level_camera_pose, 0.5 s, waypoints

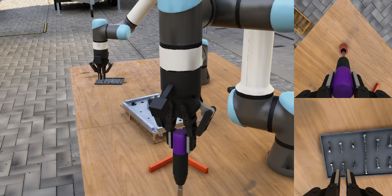R -264 586 1776, -4 100 1, 98 4 -21, 10. L 55 335 605, 1 100 0, -85 0 52, 31. Camera 1393, -1 38 93, 100 4 0
R434647694496600501598504479010 L514584401501600500415500552031

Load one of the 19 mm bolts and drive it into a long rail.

R434651694496600501598504479010 L514584401501600500415501552000
